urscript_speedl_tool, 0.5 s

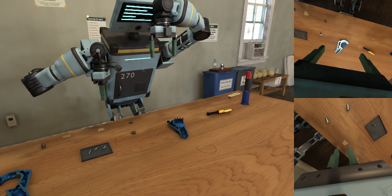R -209 215 747, 0 100 0, -5 0 -100, 26. L 77 37 816, 0 100 0, 88 0 47, 110. Base. Camera 1143, -1 29 96, 100 5 0

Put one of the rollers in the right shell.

speedl(in_tool([0.132, -0.083, 0.133, -0.01, 0.00, 0.00]), a=5) # right
rq_move(194) # right
speedl(in_tool([0.000, 0.000, 0.000, 0.00, 0.00, 0.00]), a=5) # left
rq_move(0) # left
set_base([0.000, 0.000, 0.000])
